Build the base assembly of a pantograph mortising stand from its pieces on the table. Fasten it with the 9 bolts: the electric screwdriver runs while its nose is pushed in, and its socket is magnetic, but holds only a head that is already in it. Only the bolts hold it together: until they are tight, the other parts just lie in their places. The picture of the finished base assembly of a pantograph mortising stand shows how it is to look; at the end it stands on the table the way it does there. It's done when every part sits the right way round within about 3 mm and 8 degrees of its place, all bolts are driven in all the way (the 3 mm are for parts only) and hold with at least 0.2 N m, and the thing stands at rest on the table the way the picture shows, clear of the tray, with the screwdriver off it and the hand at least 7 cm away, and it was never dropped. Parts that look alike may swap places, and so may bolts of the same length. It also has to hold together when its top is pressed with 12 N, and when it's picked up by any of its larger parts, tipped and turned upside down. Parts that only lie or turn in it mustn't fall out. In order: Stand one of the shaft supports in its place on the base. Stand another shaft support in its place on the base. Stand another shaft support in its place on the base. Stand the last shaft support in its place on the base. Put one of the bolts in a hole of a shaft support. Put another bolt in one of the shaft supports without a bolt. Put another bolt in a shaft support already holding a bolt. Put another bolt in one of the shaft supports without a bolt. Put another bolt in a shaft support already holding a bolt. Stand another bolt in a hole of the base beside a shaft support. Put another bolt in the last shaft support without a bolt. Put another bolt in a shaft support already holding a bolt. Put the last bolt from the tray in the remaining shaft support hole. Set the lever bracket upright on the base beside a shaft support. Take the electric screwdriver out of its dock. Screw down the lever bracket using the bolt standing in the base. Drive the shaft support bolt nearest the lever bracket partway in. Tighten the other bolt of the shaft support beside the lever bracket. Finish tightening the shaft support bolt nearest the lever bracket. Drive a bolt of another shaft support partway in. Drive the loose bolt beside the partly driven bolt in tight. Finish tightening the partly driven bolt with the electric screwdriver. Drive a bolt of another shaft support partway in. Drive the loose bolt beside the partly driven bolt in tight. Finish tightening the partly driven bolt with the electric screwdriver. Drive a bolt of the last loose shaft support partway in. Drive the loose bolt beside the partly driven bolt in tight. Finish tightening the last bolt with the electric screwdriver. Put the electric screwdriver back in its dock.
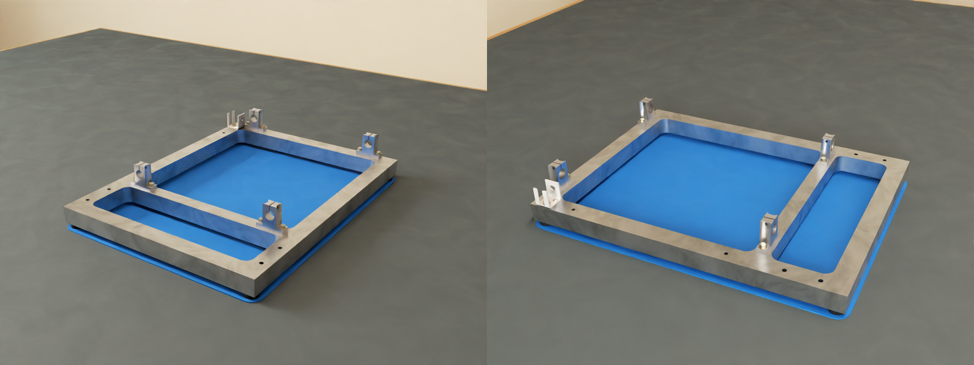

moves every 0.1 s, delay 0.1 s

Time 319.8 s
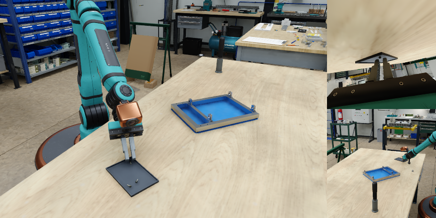C527 R471630410522559422596500527010

hold
R499500501
hold
R499499501
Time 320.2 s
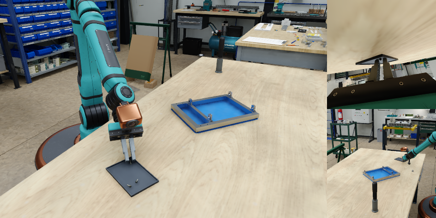C527 R471631410522559422596500527010

hold
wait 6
R499499501500500500490
hold
hold
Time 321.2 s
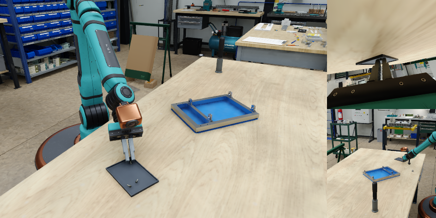C527 R471631410522559423596501527006

hold
R500498501
R500495501
R500492501
R500487501
R500484502501500500500
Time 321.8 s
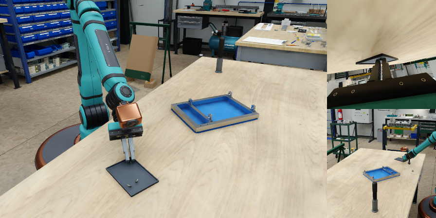C527 R471630410521560423596500527006

R502482503502500500500
R505483505503500501500
R508484507504500501500
R511486509505500502500
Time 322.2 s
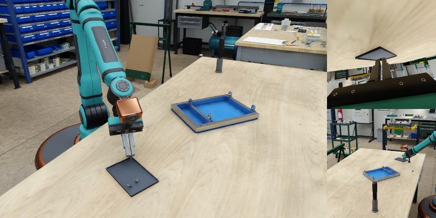C527 R472625411521561424596500527006

R514486511507499502500
R518486514509499502500
R525486520513498503500
R531485525517498504500
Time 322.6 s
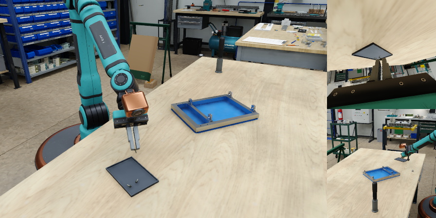C527 R476621413520566428596501527006

R540485531520497506500
R546486536523497507500
R549488539524497507500
R549490540525497507500
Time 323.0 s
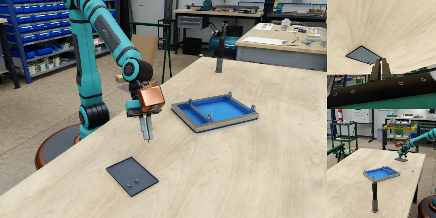C527 R489616423516582445596501529006

R548491540525497508500
R548492539525497508500
R548493539525498508500
R547494538525498508500
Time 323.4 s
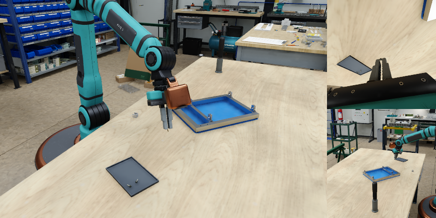C527 R503614434510594467595501532006

R547495539525498509500
R547497539525498509500
R546499539525498509500
R546500538525498509500
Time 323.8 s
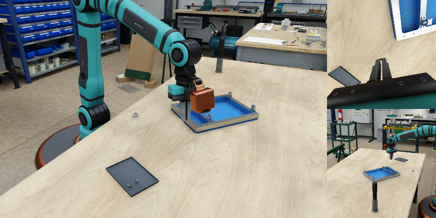C527 R521612448500600497594501535006

R546502538525498510500
R547505536524498510500
R545508534523499510500
R540512530520499509500
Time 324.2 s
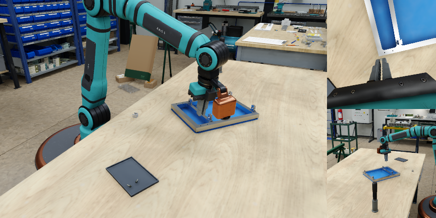C527 R534613458491597521593501538006

R530518523515499507500
R518524515510500504500
R508524509505500502500
R502520505
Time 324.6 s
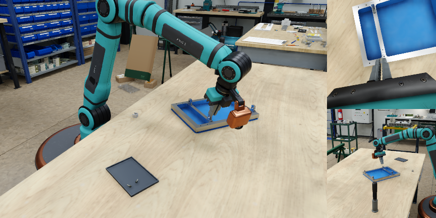C527 R546620467483590539592501539006

R500512502
hold
hold
hold
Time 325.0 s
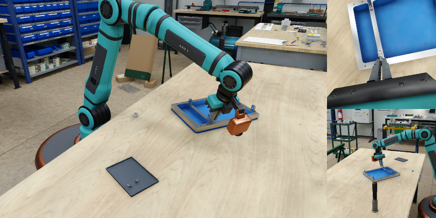C527 R546624467482590540592501539006

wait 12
R500499502
R500499503
R500499504
R499499504
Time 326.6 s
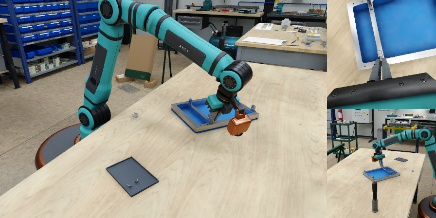C527 R546624468482590540592501539006

R499500503
hold
R499500501
R499500500
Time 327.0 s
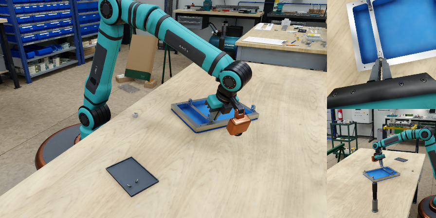C527 R546624468482590540592501539006

R499500500
hold
R499500501
R499500501
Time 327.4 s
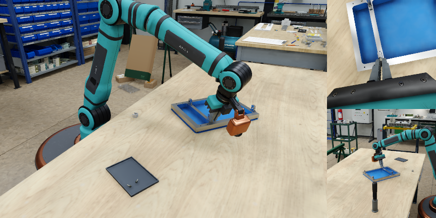C527 R546625468482590540592501539006

hold
R500500501
R500501501
hold
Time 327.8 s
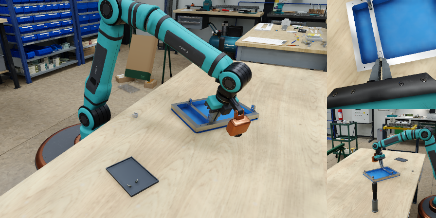C527 R546625468482590540592501539006

R499501501
hold
R499500501
hold
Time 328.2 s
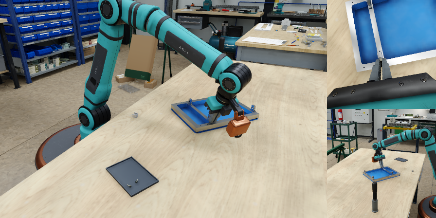C527 R546626468482590540592501539006

hold
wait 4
R499499500500500500514
R499499500500500500504
hold
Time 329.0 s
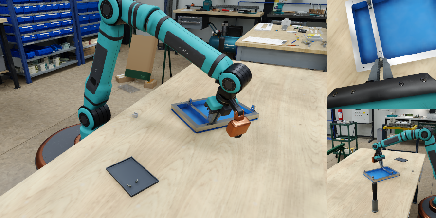C527 R546626468482590540592501539010

R500499501
hold
hold
hold
hold
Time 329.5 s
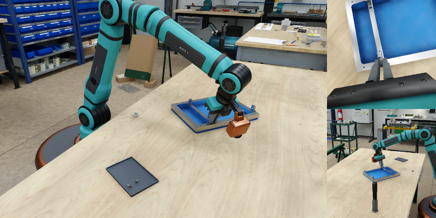C527 R546626468482590540592501539010

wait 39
R499495501
R499488501
R499478501
R499467501
R500462501
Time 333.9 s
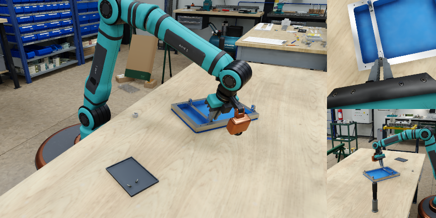C527 R546621468482590540592501539010

R499464501
R500472501
hold
hold
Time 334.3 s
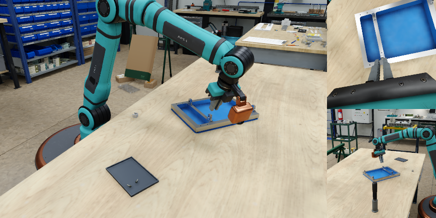C527 R546611468482590540592501539010

R499497501
hold
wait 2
B498496500
B494487500
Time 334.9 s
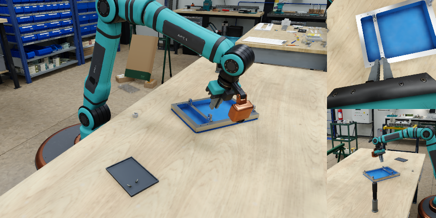C527 R546611468482590540592501539010

B489474500
B484463500
B479454500
B476447500
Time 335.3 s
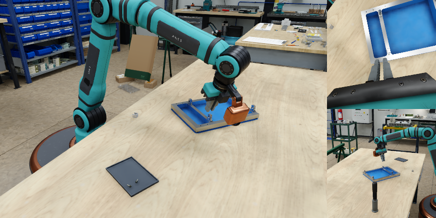C527 R538611459482590540592501539010

B473441500
B472438500
B472438500
B473440500
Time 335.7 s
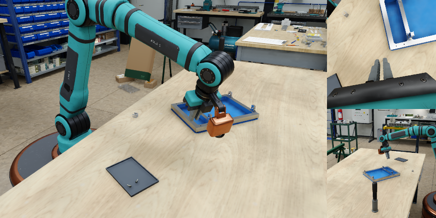C527 R521611442482590540592501539010

B475444500
B478451500
B482459500
B486469500
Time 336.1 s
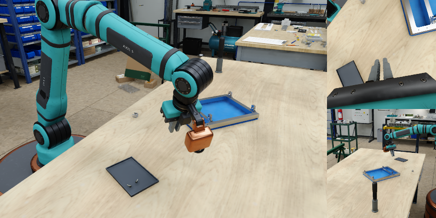C527 R502611422482590540592501539010

B491480500
hold
hold
hold
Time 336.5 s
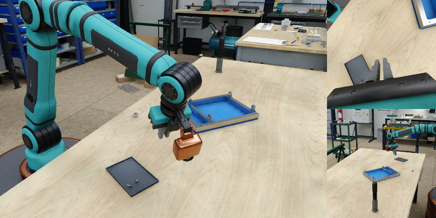C527 R497611416482590540592501539010

hold
hold
hold
hold
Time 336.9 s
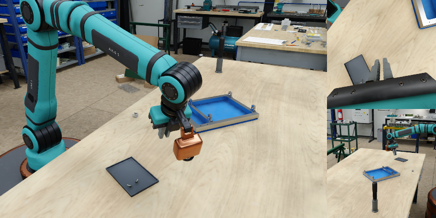C527 R497611417482590540592501539010

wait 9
R499500500499498500500
R498501499498496499500
R498501498496493498500
R497501497495489497500
R496501496493485496500
